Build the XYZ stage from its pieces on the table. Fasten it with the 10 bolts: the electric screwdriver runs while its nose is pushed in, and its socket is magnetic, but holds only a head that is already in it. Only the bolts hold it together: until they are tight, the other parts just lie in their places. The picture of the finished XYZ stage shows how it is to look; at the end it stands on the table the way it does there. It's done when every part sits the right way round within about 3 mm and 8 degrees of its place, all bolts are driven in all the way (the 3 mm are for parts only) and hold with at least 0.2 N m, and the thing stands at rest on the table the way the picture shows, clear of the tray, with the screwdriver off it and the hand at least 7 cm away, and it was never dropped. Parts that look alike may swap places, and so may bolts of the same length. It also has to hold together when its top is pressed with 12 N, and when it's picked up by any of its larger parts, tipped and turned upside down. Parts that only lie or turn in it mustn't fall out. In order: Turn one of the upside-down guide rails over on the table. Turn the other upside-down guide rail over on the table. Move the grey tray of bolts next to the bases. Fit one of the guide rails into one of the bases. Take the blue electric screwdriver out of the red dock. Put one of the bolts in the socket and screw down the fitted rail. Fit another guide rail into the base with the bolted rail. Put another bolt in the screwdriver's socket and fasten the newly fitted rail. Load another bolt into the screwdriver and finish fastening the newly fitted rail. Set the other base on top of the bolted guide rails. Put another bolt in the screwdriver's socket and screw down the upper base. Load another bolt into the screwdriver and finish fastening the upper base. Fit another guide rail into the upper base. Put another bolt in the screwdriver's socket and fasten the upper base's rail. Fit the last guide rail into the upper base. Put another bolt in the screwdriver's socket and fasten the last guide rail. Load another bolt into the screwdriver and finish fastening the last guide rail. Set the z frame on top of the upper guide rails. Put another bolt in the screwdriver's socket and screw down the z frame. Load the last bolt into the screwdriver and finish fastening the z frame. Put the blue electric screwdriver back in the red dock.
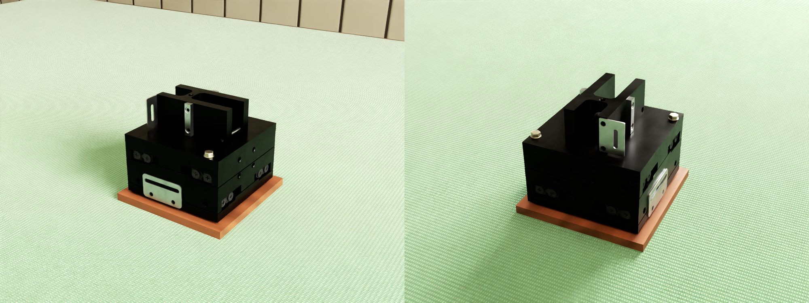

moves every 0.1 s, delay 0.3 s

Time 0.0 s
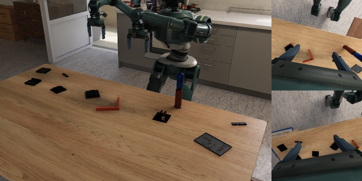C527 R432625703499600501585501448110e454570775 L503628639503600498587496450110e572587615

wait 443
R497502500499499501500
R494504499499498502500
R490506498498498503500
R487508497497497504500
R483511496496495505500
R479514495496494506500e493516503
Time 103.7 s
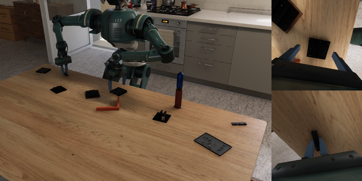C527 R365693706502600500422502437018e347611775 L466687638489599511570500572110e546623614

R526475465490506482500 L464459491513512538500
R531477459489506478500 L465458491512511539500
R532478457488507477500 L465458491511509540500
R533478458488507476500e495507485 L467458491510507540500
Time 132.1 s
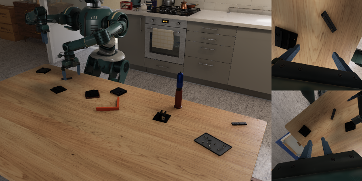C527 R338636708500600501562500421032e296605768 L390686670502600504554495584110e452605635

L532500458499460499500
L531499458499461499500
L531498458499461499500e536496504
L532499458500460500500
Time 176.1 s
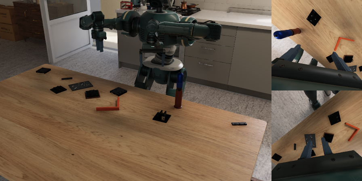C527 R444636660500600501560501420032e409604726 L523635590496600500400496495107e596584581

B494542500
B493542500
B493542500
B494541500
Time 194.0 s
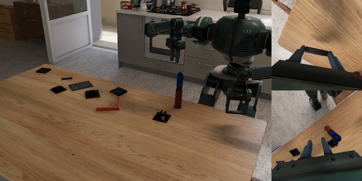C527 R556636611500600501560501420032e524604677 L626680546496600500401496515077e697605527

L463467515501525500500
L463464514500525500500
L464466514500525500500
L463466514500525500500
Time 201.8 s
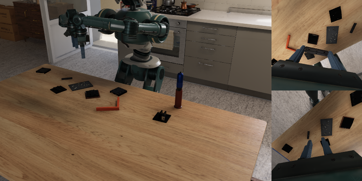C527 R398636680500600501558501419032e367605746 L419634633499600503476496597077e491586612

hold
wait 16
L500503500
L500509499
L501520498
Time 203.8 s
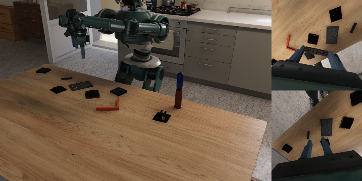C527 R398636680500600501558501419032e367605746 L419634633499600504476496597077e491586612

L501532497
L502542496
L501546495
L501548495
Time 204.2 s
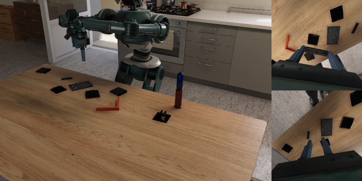C527 R398636680500600501558501419032e367605746 L419642632499600503476496597077e492590611

L502549495500499500500
L503549495
L503547495
L502546495
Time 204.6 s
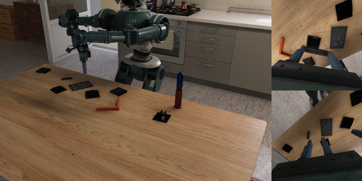C527 R398636680500600501558501419032e367605746 L420663630500600504475496597077e492600609

L502545495
L502538496
L502527497
L501515499
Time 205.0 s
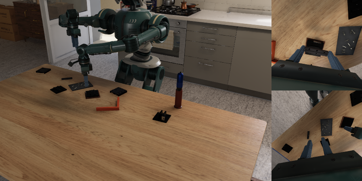C527 R398636680500600501558501419032e367605746 L421683628500600504475496597077e492611610

hold
L500501500
hold
hold
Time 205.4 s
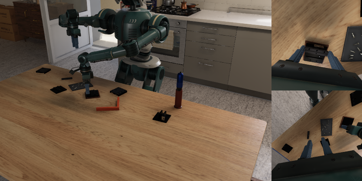C527 R398636680500600501558501419032e367605746 L421691628499600504475496597077e492615611

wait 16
L500501499
L499502499500499500500
L500503499
L500503500500499501500
L500504500
L500504500
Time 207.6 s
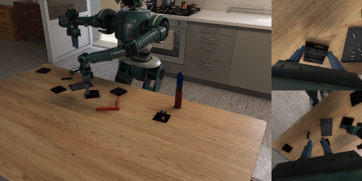C527 R398636680500600501558501419032e367605746 L421691627499600504474496597077e492616611

L501504500
L502502500
L502502500
L501502500
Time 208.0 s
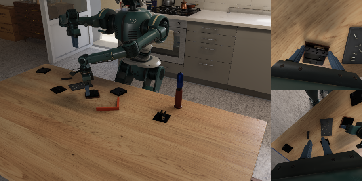C527 R398636680500600501558501419032e367605746 L421693627498600504474496596077e493617611

L500503501
L500502501
L500502501
L500502500
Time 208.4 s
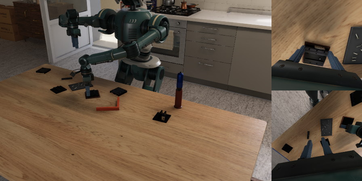C527 R398636680500600501558501419032e367605746 L422694627498600503474496596077e493617611

hold
hold
hold
hold
L500502500500500500514
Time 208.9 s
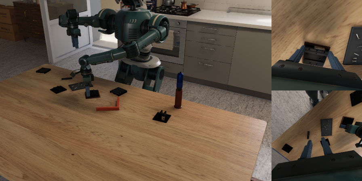C527 R398636680500600501558501419032e367604746 L422695627499600503474497596077e493617611

hold
hold
hold
hold
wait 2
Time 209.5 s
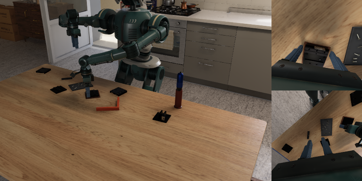C527 R398636680500600501558501419032e367605746 L422695627499600503474497596091e492618611

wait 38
L500499500
L501494501
L501487501
L500475499
L499465498
L503460499500501500500
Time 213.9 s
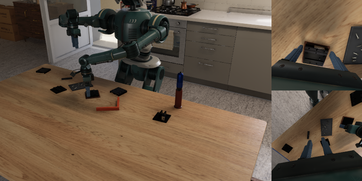C527 R398636680500600501558501419032e367605746 L422693628499600503474497596091e493616610

L510461498500503500500
L523469494500506500500
L535479492501509499479
L543485489500511499500
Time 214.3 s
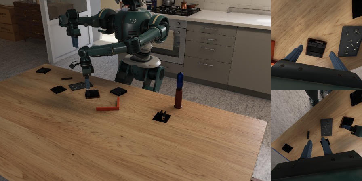C527 R398636680500600501558501419032e367605746 L424677627498600503476497597091e496607607

L548487487500513500500
L550488487500513500500
L551488487500513499500
L551487487500513499500
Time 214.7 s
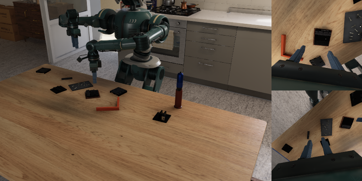C527 R398636680500600501558501419032e367605746 L438670623499600503488497599072e507603600

L550487487501513499500e551489493
Re500500500 L550487487501513499500
L550489487500513499500
L550490487500513499500
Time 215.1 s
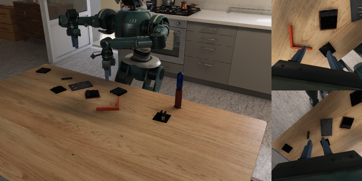C527 R398636680500600501558501419032e367604746 L462663617499600503510497599070e534598594

L548487486500513500500
L548488486500513499500
L548488485500513499500
L548487484500513499500
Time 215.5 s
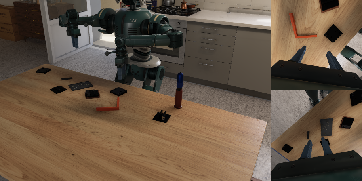C527 R398636680500600501558501419032e367605746 L481659613500600503526497596070e551597594

L549487485500513499500
L549487486500513499500
L548487487500513500500
L549487486500513500500
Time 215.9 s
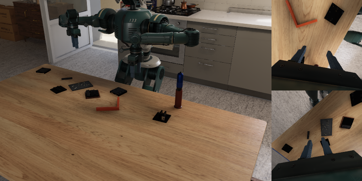C527 R398636680500600501558501419032e367605746 L502654606501600503544497590070e574597602

L549487487500513499500
L549487487500513499500
L549487486500513499500e526511533
L549488485500513499500
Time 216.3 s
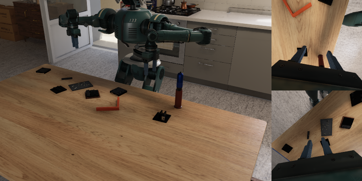C527 R398636680500600501558501419032e367605746 L523648601501600502560497580070e594599616

L549489484500513499500e517512528
Re500496501 L549488484500512499500
L546488486500511499500e510509520
L535491490500509499500
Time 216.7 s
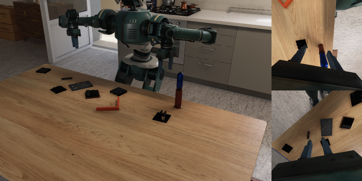C527 R398636680500600501558501419032e367605746 L544643595502600502575497567070e606603630

L522495494500506499500
L511497497500503499500
L504500499500501500500
hold
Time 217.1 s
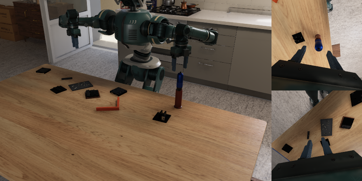C527 R398636680500600501558501419032e367606746 L561638590503600502584497555070e610607640

hold
hold
hold
hold
hold
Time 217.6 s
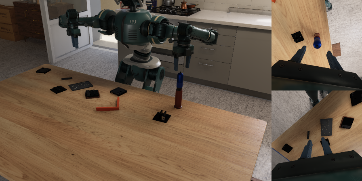C527 R398636680500600501558501419032e367605746 L563638590503600502584497554070e611607641

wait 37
L499502501500500500482
L498506502
L498513504
L498522504
L499530503
L500533501
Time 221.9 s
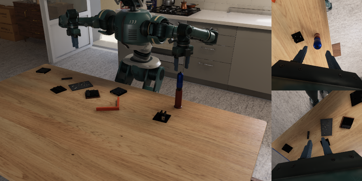C527 R398636680500600501558501419032e367605746 L562639590503600502584497553058e611607641

L500533500
L500531500
L500527501e501502502
Re500500500 L500519500
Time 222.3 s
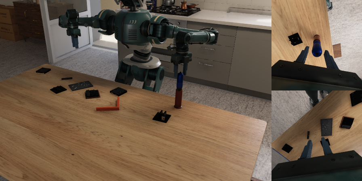C527 R398636680500600501558501419032e367605746 L562652591503600502584496554052e612607645

L500510500e500502500
L500503500
hold
hold
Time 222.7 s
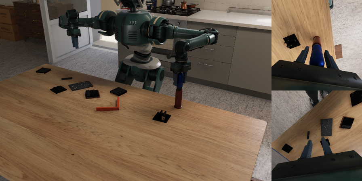C527 R398636680500600501558501419032e367606746 L562662591503600502584496554052e613607645

L500500500500500500460
L500500500500500500460
L500500500500500500460
L500500500500500500461
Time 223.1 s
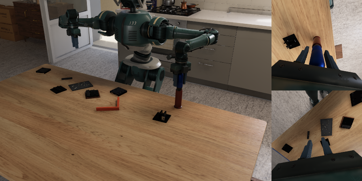C527 R398636680500600501558501419032e367606745 L562663591503600502584497553052e613607646

hold
hold
hold
L499500500500500500500
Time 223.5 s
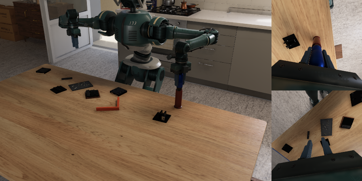C527 R398636680500600501558501419032e367606745 L562663591503600502584496554035e613607646

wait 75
R500501499500500500477 L500499499
R501508497500498500500 L500495500
R502517494500495500500 L500488500
R503530490500491500500 L499477500
R504541486500487500500 L499467501
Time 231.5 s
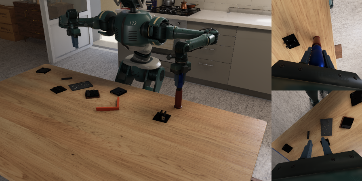C527 R398636680500600501558501419027e367606745 L562663591504600502584496553035e613607645

R505548483500485500500 L500463501
R505550482500485500500 L500462500
R505550482499485500500 L500463499
R506550482499484501500 L500464499
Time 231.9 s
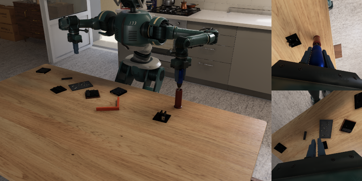C527 R400651675500600501570501429007e367613741 L561652592503600502584496553035e612607645

R506550483499484501500 L497466501
R505550483500485500500e504518483 L492468503500499500500
R503548485500486500500 L481477505501497502500e491499481
R502543487499488500500 L469486507502495503500
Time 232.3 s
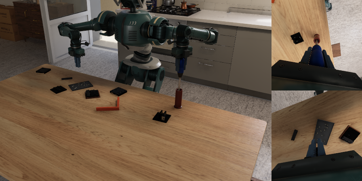C527 R402669669499600501583501444007e367620736 L562639591503600502584496554035e611607642

R502532491499492500500 L458495510503494504500
R501519494 L452500512504493504500
R501509498500499500500 L449502513504493505500
L447502514504493505500
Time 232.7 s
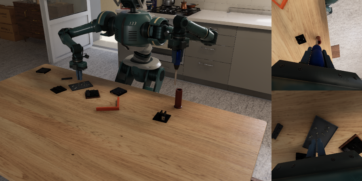C527 R405691662499600501593501464007e370629729 L552628594500600504582498558035e606606631

L448502513504493505500e479492474
L449503512504493505500
L448503512505492505500
R500501500 L448503513505492505500e471494474
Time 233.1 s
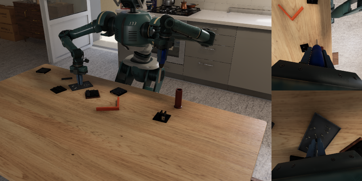C527 R405695661499600501594501466007e370630728 L533629599494599508576499565035e600604623

L448502513505493505500
L448502514504493505500e467493477
L448502514505493504500
L449500513505492504500
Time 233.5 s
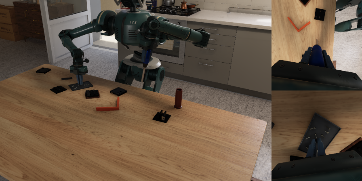C527 R405695661499600501594501465007e370629728 L511631604486598514568499573035e589601611

L449500513505492504500e462495483
L448500512505493505500
L448498511505493505500
L448498511505493504500
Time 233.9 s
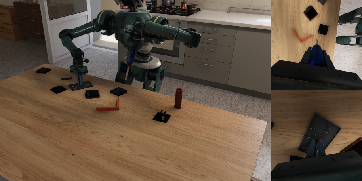C527 R405695661499600501594501465007e370629728 L489631610479596519561497579035e574599602

L448500512505493504500
L449501512506493504500
L451501512506493504500e462499497
Re500497500 L455501511505494504500
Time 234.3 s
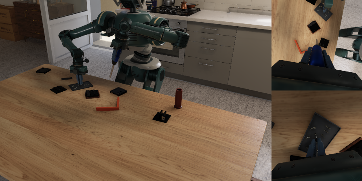C527 R405695661499600501594501465007e370630728 L467631615472593524552494585035e556598596

L466499508503495503500
L478499505502497502500
L490500501501498501500
L496499500
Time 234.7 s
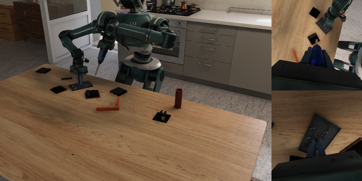C527 R405695661499600501594501465007e370629728 L444632621464589529544488589035e537597594

hold
hold
hold
hold
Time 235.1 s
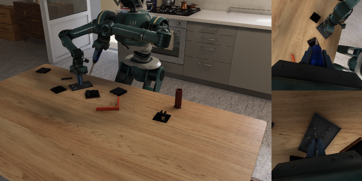C527 R405695661499600501594501465007e370629728 L440632622463588529542488590035e534597594

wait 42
R501501502
R501502504
R501502506
R501502506
R501503504
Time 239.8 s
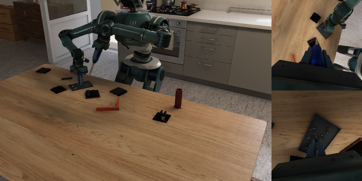C527 R405695662499600501594501465007e370630729 L440632622463588529542488590035e534597594

R501505501
R500505500
R500504500
R501503500
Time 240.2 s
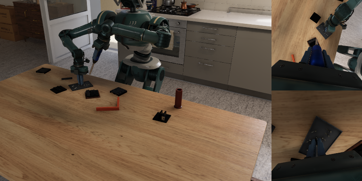C527 R405696663499600501594501465007e370630730 L440632622463588529542488590035e534597594

hold
R500501500
R499502500
hold
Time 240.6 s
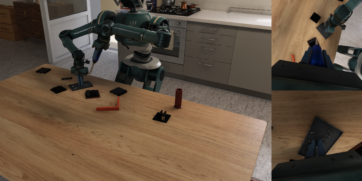C527 R406698663499600501594501465007e370630730 L440632622463588529542488590035e534597594

R500500500
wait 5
R500500500500500500493
hold
hold
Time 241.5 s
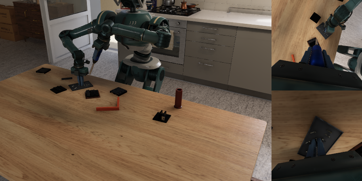C527 R406698663499600501594501465007e370630730 L440632622463588529542488590035e534597594

hold
hold
hold
hold
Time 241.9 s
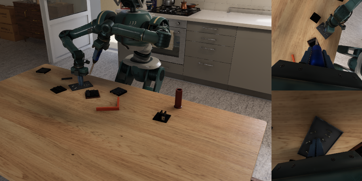C527 R406698663499600501594501465002e370630730 L440632622463588529542488590035e534597594

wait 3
R499499500 L500500500
R499495500 L497503503
R500491499499501500500 L492508506
R501487497498506497500 L486516511
R501484494498513493500 L480523515
R503487489498522487500 L477526517
R504493486497529483500 L478524516
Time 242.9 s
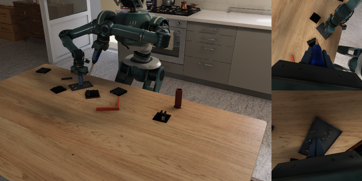C527 R406696663500600500593500464002e370629731 L438634623463588529542488590035e531598594

R505496485498533480500 L483519512
R506495484500534478500 L488511508500500501500
R506495484503533477500 L495505504
R505495484505532476500 L499501501
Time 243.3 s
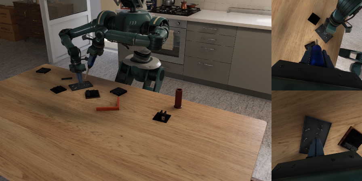C527 R406691659515599495578485439002e370629733 L429644629463588529542488590035e523602595

R504495484507531475500
R504494483508530475500
R504494483511528474500
R504494484513526473500
